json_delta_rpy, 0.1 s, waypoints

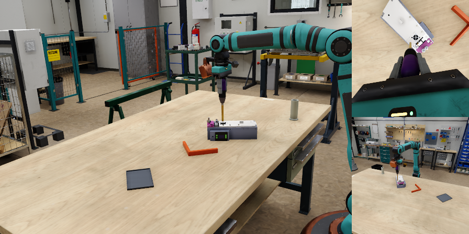R 717 -205 984, -2 0 -100, 19 98 0, 34. Base. Camera 190 1312 1361, 44 -85 -30, -89 -45 -5

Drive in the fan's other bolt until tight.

{"arm": {"position": {"x": 1.9, "y": 0.2, "z": 29.7}, "rotation": {"roll": 0.1, "pitch": 0.1, "yaw": 0.1}, "grip": 0.01}, "base": {"forward": -0.1, "left": -0.6, "turn_left": 0.0}}
